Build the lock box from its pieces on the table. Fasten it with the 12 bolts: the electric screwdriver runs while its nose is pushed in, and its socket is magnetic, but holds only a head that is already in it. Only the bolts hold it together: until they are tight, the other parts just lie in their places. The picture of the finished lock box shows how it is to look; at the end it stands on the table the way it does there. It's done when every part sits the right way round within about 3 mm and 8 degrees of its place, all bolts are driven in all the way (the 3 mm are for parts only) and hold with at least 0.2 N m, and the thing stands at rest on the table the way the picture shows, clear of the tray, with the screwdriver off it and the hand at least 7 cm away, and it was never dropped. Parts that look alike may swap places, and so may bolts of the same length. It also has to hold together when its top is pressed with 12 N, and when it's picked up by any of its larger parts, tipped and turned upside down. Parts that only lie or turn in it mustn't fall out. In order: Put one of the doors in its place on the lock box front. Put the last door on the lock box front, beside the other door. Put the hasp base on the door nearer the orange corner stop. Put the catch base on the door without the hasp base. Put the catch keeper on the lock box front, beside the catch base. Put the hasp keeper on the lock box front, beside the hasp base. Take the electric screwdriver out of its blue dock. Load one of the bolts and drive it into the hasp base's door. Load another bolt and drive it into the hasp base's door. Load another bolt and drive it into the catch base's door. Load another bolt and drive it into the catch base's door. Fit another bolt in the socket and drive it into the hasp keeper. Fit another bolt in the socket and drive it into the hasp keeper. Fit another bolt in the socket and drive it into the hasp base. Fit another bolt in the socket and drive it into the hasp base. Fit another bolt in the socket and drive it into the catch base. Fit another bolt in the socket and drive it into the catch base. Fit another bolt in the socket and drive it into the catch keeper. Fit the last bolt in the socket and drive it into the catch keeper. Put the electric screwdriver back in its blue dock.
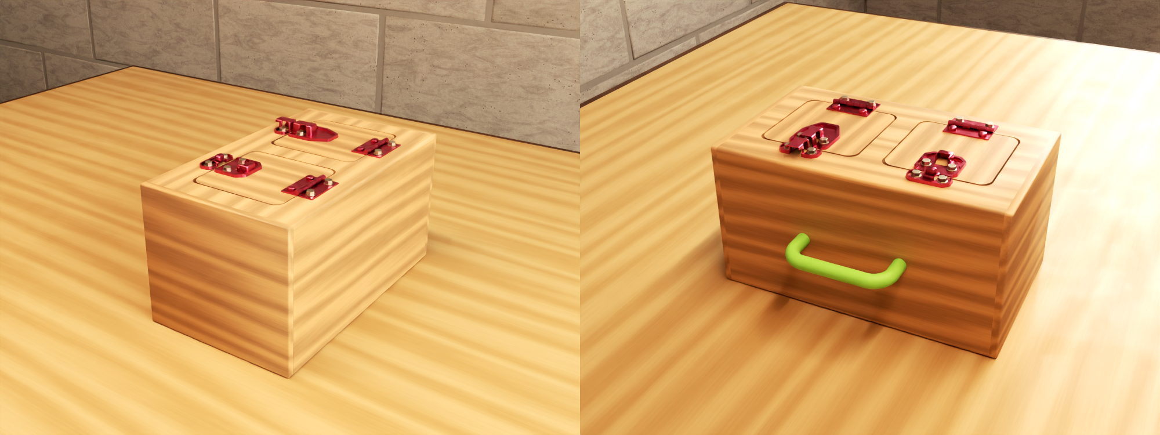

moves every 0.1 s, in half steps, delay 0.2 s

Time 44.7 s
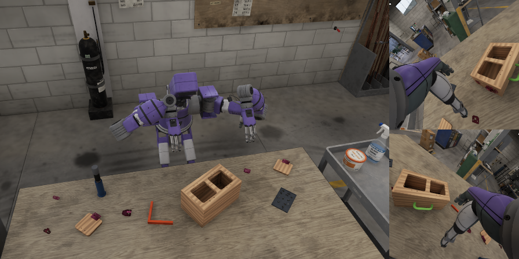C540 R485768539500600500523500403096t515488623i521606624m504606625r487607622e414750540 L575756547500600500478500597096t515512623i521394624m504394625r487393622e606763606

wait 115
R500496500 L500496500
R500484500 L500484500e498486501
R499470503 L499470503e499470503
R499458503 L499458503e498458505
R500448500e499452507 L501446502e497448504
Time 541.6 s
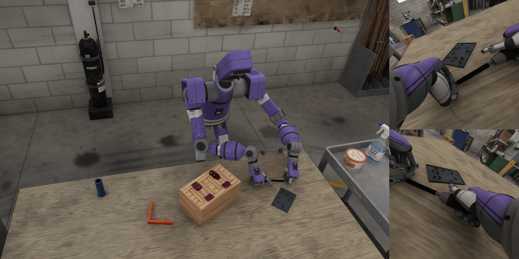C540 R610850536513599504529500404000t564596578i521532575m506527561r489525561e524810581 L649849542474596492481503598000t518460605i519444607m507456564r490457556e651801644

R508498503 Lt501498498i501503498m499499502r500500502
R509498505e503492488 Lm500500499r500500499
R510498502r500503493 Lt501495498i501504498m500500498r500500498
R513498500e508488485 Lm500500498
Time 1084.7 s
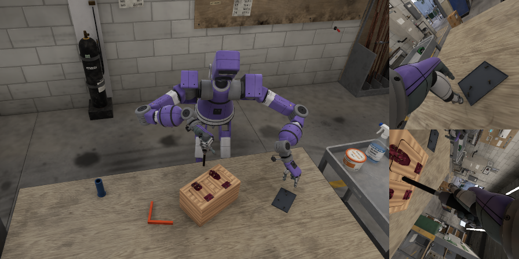C540 R519753504485532407599507486000t565596578i521530573m506527562r488524557e439756581 L646825522501600500427501569056t515500626i514403626m506456574r490460566e666767605

Li500499500
hold
hold
hold
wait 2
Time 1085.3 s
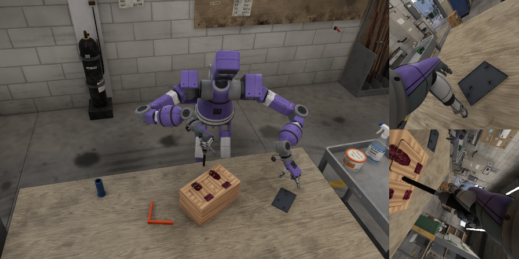C540 R519753504485532407599507486000t565596578i521530573m506527562r488524557e439756581 L646825522501600500427501569072t515512623i515394624m506456575r490460566e666767605

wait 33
Lt500491502i500509502
L500504500499498503500t500485502i500514502
L501508502497494504500t500485500i500516498
L501512502495488504500t500488495i500512493
L499516503494482505500t500491489i500511486
L500520504490478507500t500489484i501511485
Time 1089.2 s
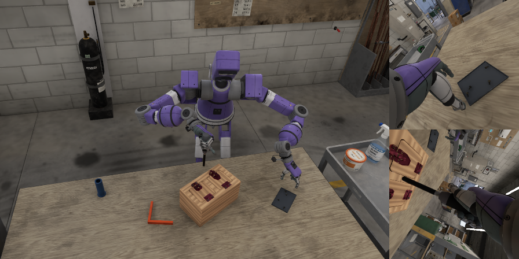C540 R519753504485532407599507486000t565596578i521530573m506527562r488524557e439756581 L646827522498600498424500565046t515496623i515413623m506456575r490460566e666768606

L500524504486474509500t500490486i501510489
L498528505486472509500t501488491i502510495
L498528505485472507500t501489497i501509499
L498528505485472505500t501489499i501511500
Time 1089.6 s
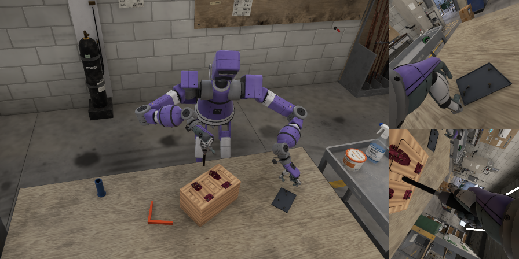C540 R519753504485532407599507486000t565596578i521530573m506527562r488524557e439756581 L646832523494599488413500550027t516483607i516426608m506456575r490460566e665771606

L499526507486472504500t501491500i500505500
L498522505489478505500i501505500
L499516503491484504500
L499512503494488501500t500503499i501505498m500500499
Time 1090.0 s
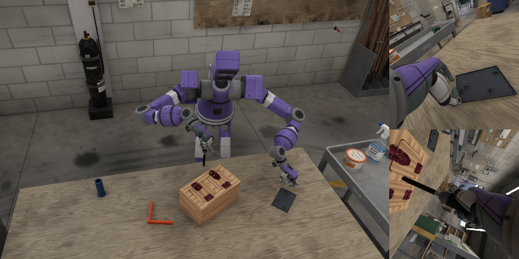C540 R519753504485532407599507486000t565596578i521530573m506527562r488524557e439756581 L646837524493597477405501532010t517471606i517435608m506456574r490460566e663775607

L499508503496492500500t500494496i502513494m500500497r500499498
Lt502484492i504519490r500500497
Lt502482492i503516491m500500497r500500497
Lt500504503i498490505m500500502r500500502
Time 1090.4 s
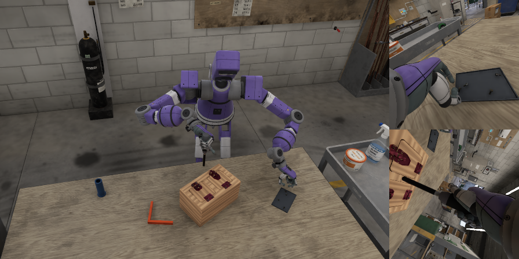C540 R519753504485532407599507486000t565596578i521530573m506527562r488524557e439756581 L646839524494596473403501526000t518465603i520447603m506456572r490460564e662777607

hold
hold
Lm500500501
hold
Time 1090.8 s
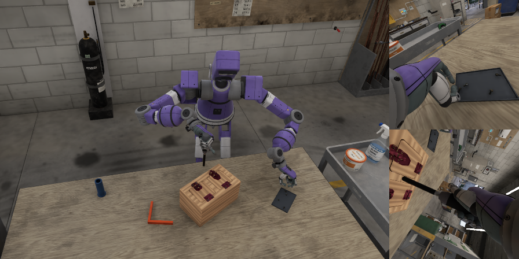C540 R519753504485532407599507486000t565596578i521530573m506527562r488524557e439756581 L646839524494596473403501526005t518468606i518439607m506456574r490460566e662777607

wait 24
L500502496
L500506491
L499512483500502500500
L500520476e489510481
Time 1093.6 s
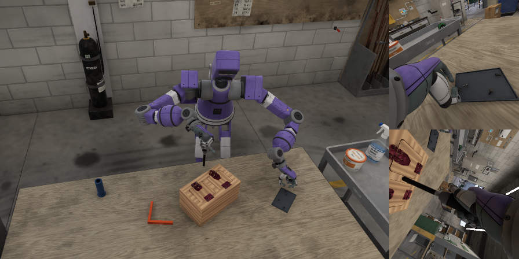C540 R519753504485532407599507486000t565596578i521530573m506527562r488524557e439756581 L646839523494596473403501526007t518469606i518438608m506456574r490460566e662778606

L499524474500502500500
L498524477500502500500
L498522486
L501518493
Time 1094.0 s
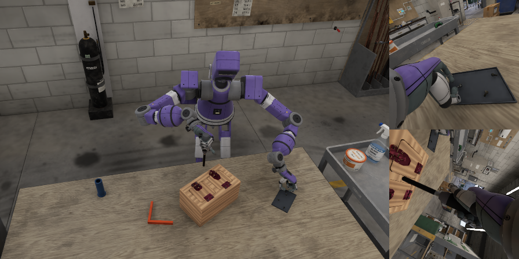C540 R519753504485532407599507486000t565596578i521530573m506527562r488524557e439756581 L645844518494596474404501528007t518469606i518438608m506456574r490460566e659780603

L501514497
L500508500
hold
hold
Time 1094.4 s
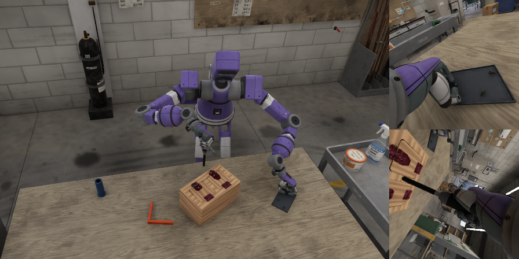C540 R519753504485532407599507486000t565596578i521530573m506527562r488524557e439756581 L645847517494596473404501528007t518469606i518438608m506456574r490460566e658782602

L500500500
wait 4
L500502500
L500504500
L500504500
L500504500
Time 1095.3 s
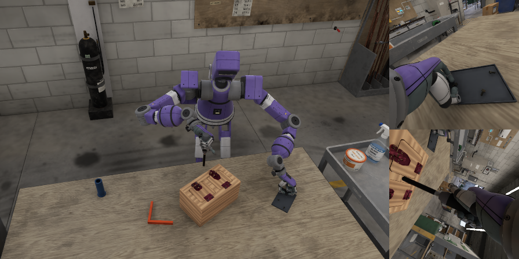C540 R519753504485532407599507486000t565596578i521530573m506527562r488524557e439756581 L645848517494596473404501528007t518469606i518438608m506456574r490460566e657782602

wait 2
L500504500
hold
Lt499500501
hold
Le487528515
hold
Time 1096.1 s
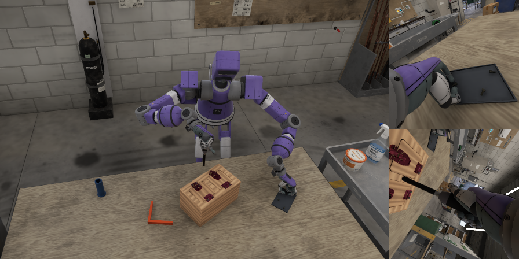C540 R519753504485532407599507486000t565596578i521530573m506527562r488524557e439756581 L645848517493596473404501528007t518469606i518438608m506456574r490460566e657782602

hold
hold
Lt500499501i500501500
L501504502t500499500
Lt500496499i500504499m500500498r500500498
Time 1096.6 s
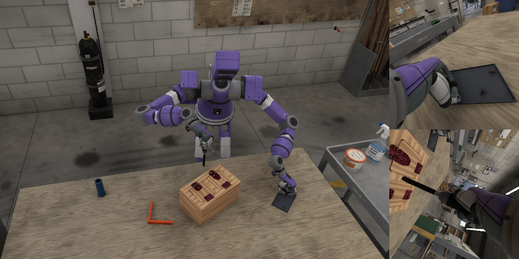C540 R519753504485532407599507486000t565596578i521530573m506527562r488524557e439756581 L645848517493596473404501528006t518468606i518438608m506456574r490460566e656786604

Lt500496498m500500497r500500497
Lt500497499m500500497
Lt500497500i500502499m500500497r500500497
Lt500498500i500502499m500500497r500500497
Lm500500497
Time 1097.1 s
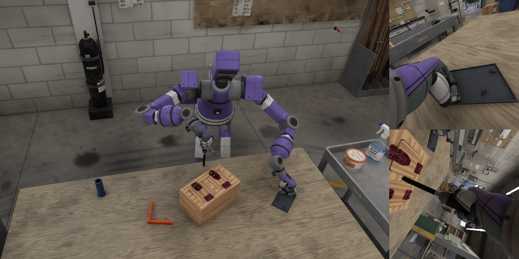C540 R519753504485532407599507486000t565596578i521530573m506527562r488524557e439756581 L646848517494596473404501528000t518464605i518441607m506456570r490460563e656786604

L500502500t500499500i500502500m500500497r500500497
Lt500499500m500500497
L500500500t500499500i500502500m500500497r500499497
Lt500498500
Li500502500m500499498
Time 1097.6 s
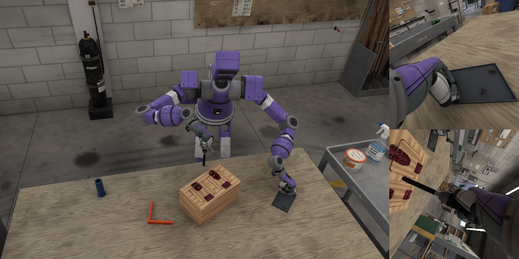C540 R519753504485532407599507486000t565596578i521530573m506527562r488524557e439756581 L645848517494596473404501528000t518462604i519444606m506456566r490459559e656786604

Lt500498500r500499499
Li500502500
L500496500t500498500
hold
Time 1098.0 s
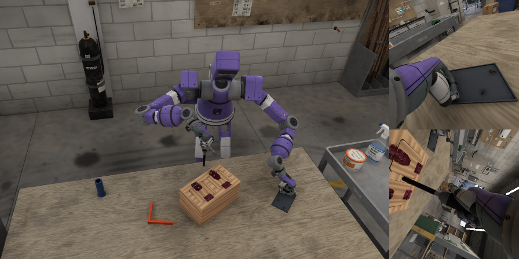C540 R519753504485532407599507486000t565596578i521530573m506527562r488524557e439756581 L645848517494596473404501528000t518460605i519445606m506455564r490458557e656786604

L500504500t500499500i500501500
Lm500500502r500500502
Lt500498499i500502499
Lm500500501r500500501
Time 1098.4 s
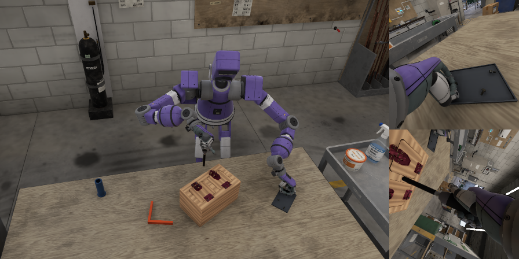C540 R519753504485532407599507486000t565596578i521530573m506527562r488524557e439756581 L645848517494596473404501528000t518460605i519445607m506455564r490458557e656786604

Lt500497499i501503499r500500499
Lm500500499
hold
Lm500500499
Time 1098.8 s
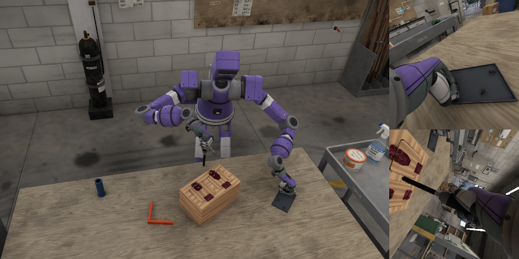C540 R519753504485532407599507486000t565596578i521530573m506527562r488524557e439756581 L645848517494596473404501528000t518460605i519446607m506455565r490458557e656786604

Lr500499499
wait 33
Lt501498499
hold
hold
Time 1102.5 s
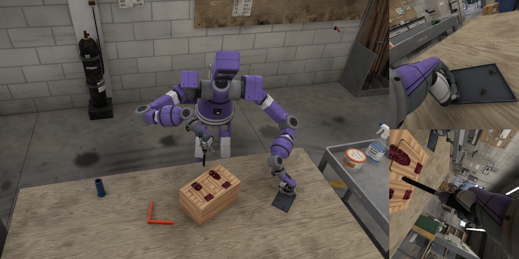C540 R519753504485532407599507486000t565596578i521530573m506527562r488524557e439756581 L645848517494596473404501528000t518460605i520446607m506455564r490457556e656786604

L500502500
L500498500
L500494500
L498488501500504500500t500497499
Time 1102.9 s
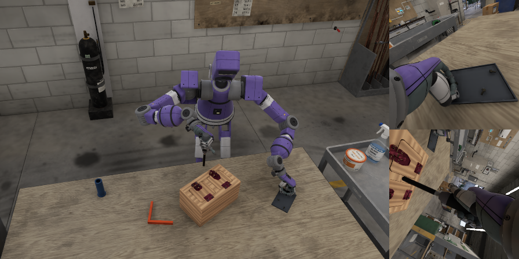C540 R519753504485532407599507486000t565596578i521530573m506527562r488524557e439756581 L645848517494596473404501528000t519460605i520446607m506455564r490457556e656786604

L495484503500508500500
L493484503500514500500
L490486502500516500500i500503498
hold
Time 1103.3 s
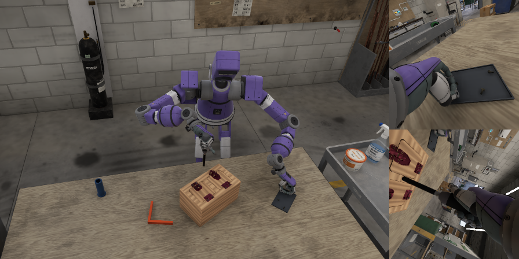C540 R519753504485532407599507486000t565596578i521530573m506527562r488524557e439756581 L644845517492596474406501533000t519460605i520446607m506455564r490457556e658784605

hold
hold
hold
hold
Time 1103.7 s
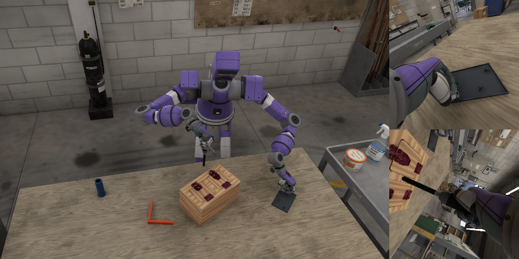C540 R519753504485532407599507486000t565596578i521530573m506527562r488524557e439756581 L643844518491596474407501537000t518460605i519446607m506455564r490457556e658783606

hold
Le493516510
Le482536519
Le475546523
L500500500500500500500e468550521
Le464552521
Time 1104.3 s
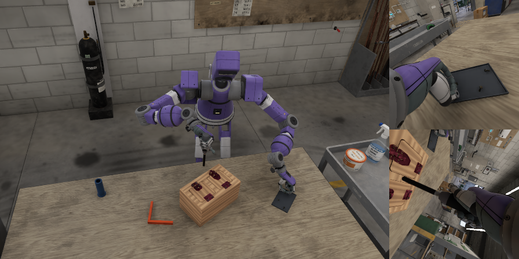C540 R519753504485532407599507486000t565596578i521530573m506527562r488524557e439756581 L643844518491596474407501537000t518460605i519446607m506455564r490457556e655789608

Le458552519
Le451552518
Le446550516
Le442548512
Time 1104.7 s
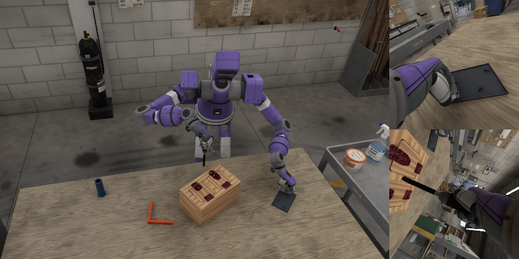C540 R519753504485532407599507486000t565596578i521530573m506527562r488524557e439756581 L643844518490596474407501537000t518460605i519446607m506455564r490457556e646801613

Le455536508
hold
L500500500
hold
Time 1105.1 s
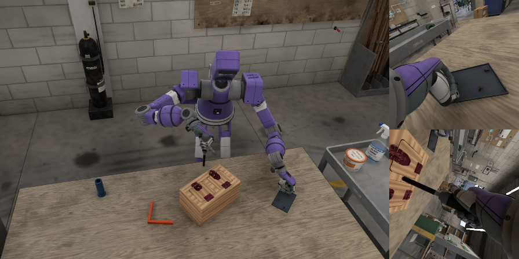C540 R519754504485532407599507486000t565596578i521530573m506527562r488524557e439756581 L643844518491596474407501537000t518460605i519446607m506455564r490457556e637808614

hold
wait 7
R504498503502502499500
R510498507504504500500
R521498512508510498500 L495498503500510500500
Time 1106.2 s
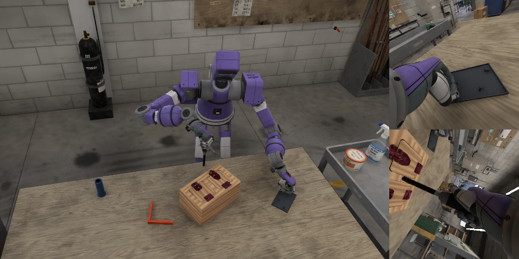C540 R520753504484533407599507486000t565596578i521530573m506527562r488524557e440756581 L643844518491596474407501537000t518460605i519446607m506455564r490457556e637808614

R533498520512514497500 L487498506500522500500
R544500528515520495500 L484500508500532500500
R552502531518526496500 L481502507498536501500
R555508534522528494500 L481502507498536501500
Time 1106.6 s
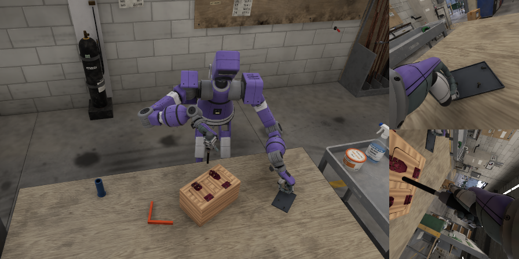C540 R525754508476540412597506476000t565596578i521530573m506527562r488524557e447756573 L641844519488596476413501550000t518460605i519446607m506455564r490457556e640806617

R553518533521530493500 L481502507500536500500
R549532530520530491500 L481502507500536500500
R545540525519528489500 L483500506498536501500
R541548523519528489500 L483500506500534500500
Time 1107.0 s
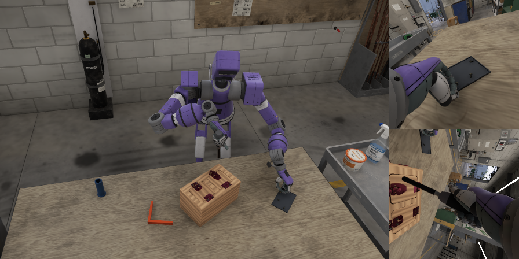C540 R536759516461554425590506457000t565596578i521530573m506527562r488524557e465756561 L636845520482596480430502571000t518460605i519446607m506455564r490457556e646803622

R541552521521530488500 L481502507500536500500
R541554521520530486500 L481502507500536500500
R538552520516528486500 L481502507499534503500
R537554523515528484500 L481502507499536503500
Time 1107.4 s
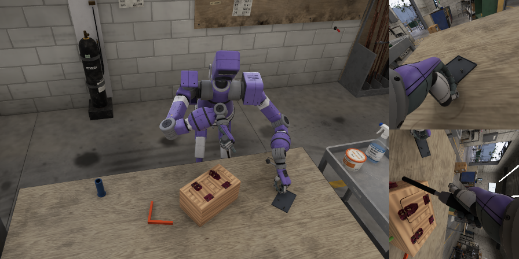C540 R545770521452567444579506439000t565596578i521530573m506527562r488524557e480762556 L632845522478596485451502587000t518460605i519446607m506455564r490457556e652798624

R537552523515528484500e548526500 L481502507500536500500
R537552523515528484500e540510497 L480502505500536500500
R539554522514530482500e535500495 L478502506500536500500
R537554523513530481500e529498495 L478500506500536500500
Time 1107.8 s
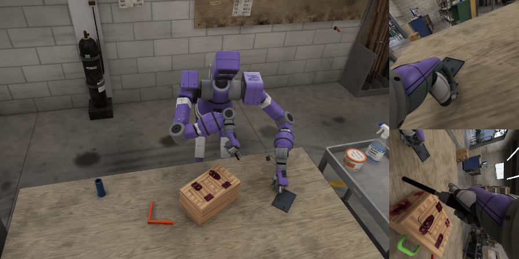C540 R552782526450578462565505424000t565596578i521530573m506527562r488524557e491767556 L628846523474596492477502597000t518460605i519446607m506455564r490457556e657792623

R537554523510528480500e525498497 L481500507501536502500
R532556521510528480500e522502499 L481502507501536502500
R528560518510528478500e516504501 L478502506498536501500
R524560513508528479500e510504502 L480502505498534501500
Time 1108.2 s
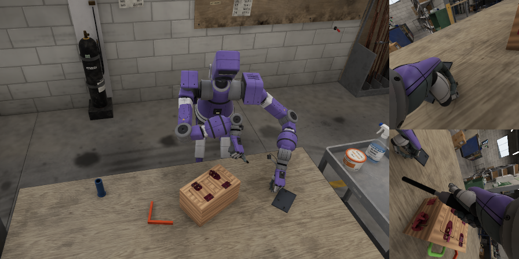C540 R560795532455587480547504412000t565596578i521530573m506527562r488524557e497767555 L623846525473596499504502600000t518460605i519446607m506455564r490457556e660787620

R521562512507528477500e507504501 L482502504500532500500
R518564511507530477500e505508502 L486506504500526500500t500497499
R517564512505530478500 L488508503500520500500
R517564512502528477500e505542515 L490510502501514502500
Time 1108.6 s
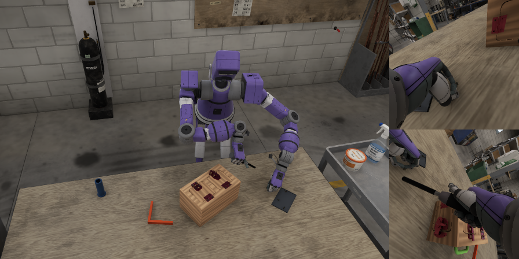C540 R565810535467594493527503404000t565596578i521530573m506527562r488524557e499768556 L619847526473596505526502596000t518460605i519446607m506455564r490457556e660786616

R517566512502528477500 L495510503501508502500
R516566510501528478500 L498508501
R515566513499528478500 L500506500
R515568513496528478500e504548527
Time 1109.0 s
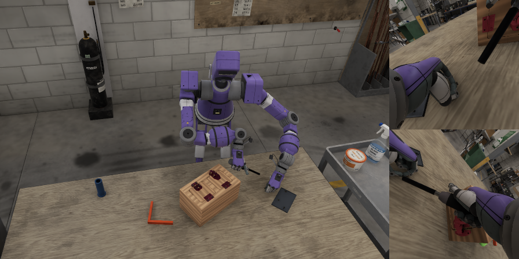C540 R570824538482598501506502400000t565596578i521530573m506527562r488524557e501779560 L618849526473596507533503594000t518460606i519446607m506455564r490457556e659787615

R516566515496528478500
R516564515496528478500
R513560514495524480500 L499504503
R511550510495518485500
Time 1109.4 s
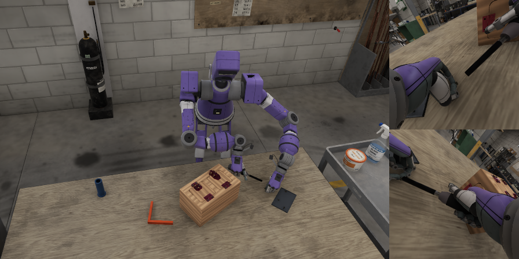C540 R574839541498600501485501401000t565596578i521530573m506527562r488524557e502789566 L618849526473596507533503594000t518460605i519446607m506455564r490457556e659787615

R508542507496514491500
R506530504497510495500
R503520501498504496500
R501510502
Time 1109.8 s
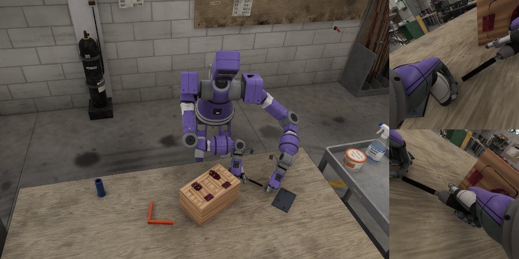C540 R576849542506600498474500404000t565596578i521530573m506527562r488524557e504796572 L618849526473596507533503594000t518460605i519446607m506455564r490457556e659787615

R498506501
hold
R500500500500500500500
R500500500
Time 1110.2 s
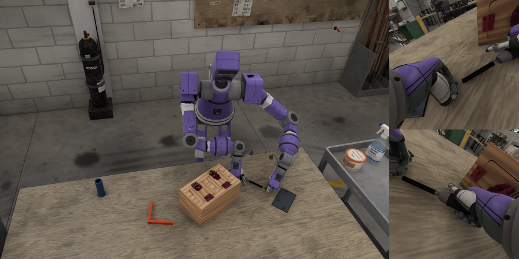C540 R576851542507600498474500404000t565596578i521530573m506527562r488524557e504796572 L618849526473596507533503594000t518460605i519446607m506455564r490457556e659787615

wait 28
Ri501502499m500502501r501502501 Lt500498499i501502499
R504500498i501502497m500502499r501502500 Lt500499500i500501500
R507498497m500503498r500503499 Lt500501500i500499500
R509498496r500503498
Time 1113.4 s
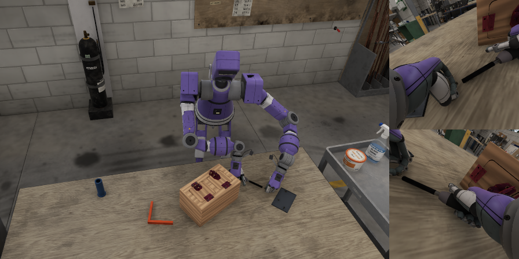C540 R576851542508600498474500404000t565596578i521531574m506528563r489524560e504797572 L618849526473596507533503594000t518460605i519445607m506455564r490457556e659787615

R509498496i500501495
R509498496i500499493m499503496r500502491
R507498497
Lt500502501
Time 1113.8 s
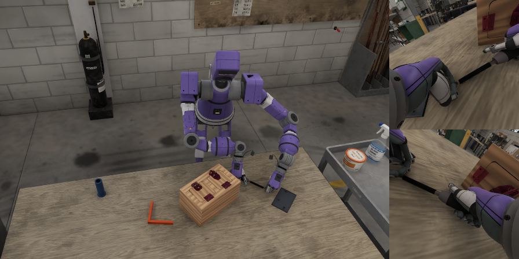C540 R578851541507600498474500404000t565596578i521531574m506528563r489525559e506796572 L618849526473596507533503594000t518460605i519445607m506455564r490457556e659787615

R504500498
R506500499
R506500499 Lt499498502i500503501m500501510r500503510
R505500496
